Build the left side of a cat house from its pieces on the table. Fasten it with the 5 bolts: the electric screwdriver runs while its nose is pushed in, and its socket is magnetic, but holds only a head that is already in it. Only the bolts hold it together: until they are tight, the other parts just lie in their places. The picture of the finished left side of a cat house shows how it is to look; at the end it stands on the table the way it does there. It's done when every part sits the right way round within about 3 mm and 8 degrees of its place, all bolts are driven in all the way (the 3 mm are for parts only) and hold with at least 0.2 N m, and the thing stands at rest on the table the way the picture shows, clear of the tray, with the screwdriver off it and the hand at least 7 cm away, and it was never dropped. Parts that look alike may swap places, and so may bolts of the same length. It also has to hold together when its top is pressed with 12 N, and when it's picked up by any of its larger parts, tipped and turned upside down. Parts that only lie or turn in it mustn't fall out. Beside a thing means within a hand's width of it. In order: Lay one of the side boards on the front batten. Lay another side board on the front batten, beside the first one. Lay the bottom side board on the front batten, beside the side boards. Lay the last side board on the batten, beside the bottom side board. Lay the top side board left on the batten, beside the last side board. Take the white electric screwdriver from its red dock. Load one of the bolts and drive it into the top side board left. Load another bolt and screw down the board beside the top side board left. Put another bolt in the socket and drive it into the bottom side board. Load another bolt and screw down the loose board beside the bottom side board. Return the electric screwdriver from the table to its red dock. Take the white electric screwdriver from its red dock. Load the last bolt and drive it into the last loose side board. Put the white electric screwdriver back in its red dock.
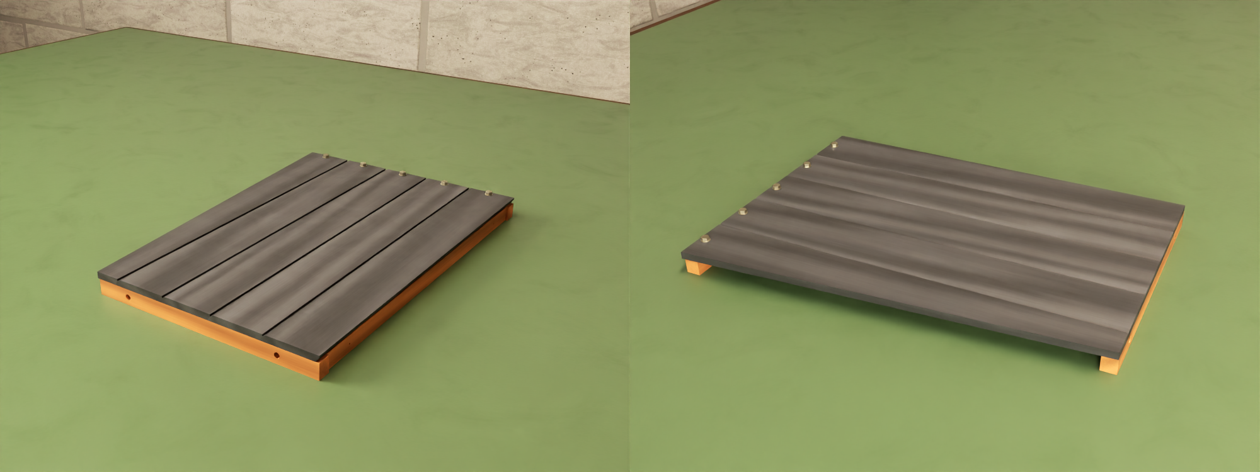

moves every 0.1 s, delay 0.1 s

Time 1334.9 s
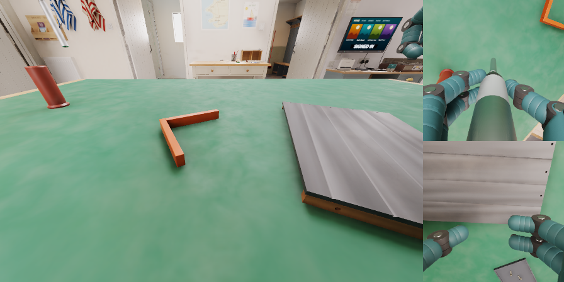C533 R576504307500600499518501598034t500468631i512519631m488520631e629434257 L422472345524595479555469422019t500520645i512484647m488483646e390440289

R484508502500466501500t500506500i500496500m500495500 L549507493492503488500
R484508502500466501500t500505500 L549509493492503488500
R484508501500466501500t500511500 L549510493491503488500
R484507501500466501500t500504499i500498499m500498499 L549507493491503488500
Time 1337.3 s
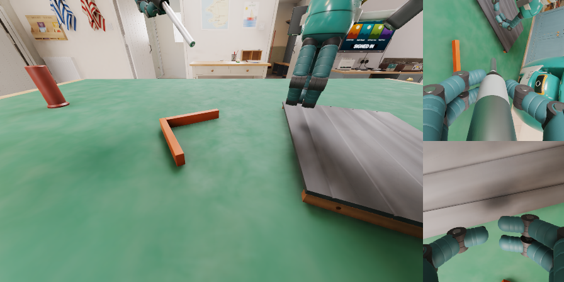C533 R538521312498600497450496414010t500486629i512513630m488513630e605437290 L476479336555565448524428435019t500520645i512484647m488483646e406453302

R500500499500500500500
hold
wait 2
B500499500
B500496500
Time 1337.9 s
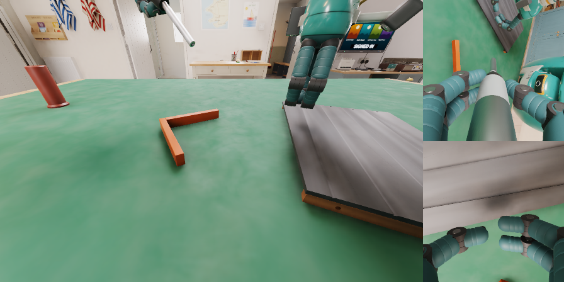C533 R537521312498600497450497413010t500486629i512513630m488513630e605437290 L476479336555565448524428435019t500520645i512484647m488483646e406453302

B499493500
B499489500
B499486500
B499483500
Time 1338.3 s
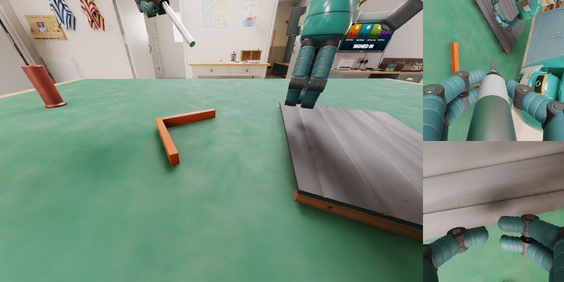C533 R541521315498600497451497413010t500486629i512513630m488513630e610437294 L479480338556565449524428435019t500520645i512484647m488483646e411453304

B498480500
B498477500
B498474500
B498472500
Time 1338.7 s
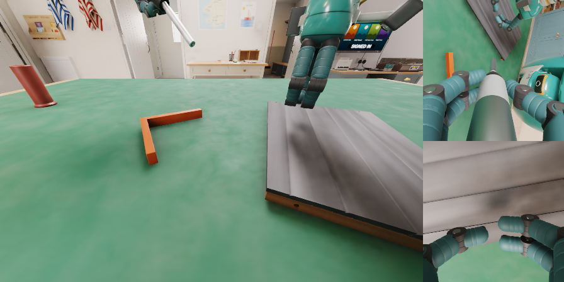C533 R542520313498600497450497414010t500486629i512513630m488513630e611437291 L481479336555565448524428435019t500520645i512484647m488483646e413452303

Li500521492 B497470499
B497468499
B497466500
B497465500
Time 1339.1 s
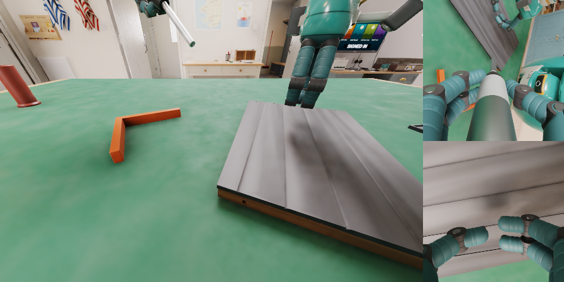C533 R543518310498600497450497413010t500486629i512513630m488513630e613434288 L481476333555565448524428435019t500520645i512484647m488483646e414450299

B497463500
B497462500
B497462500
B497461500
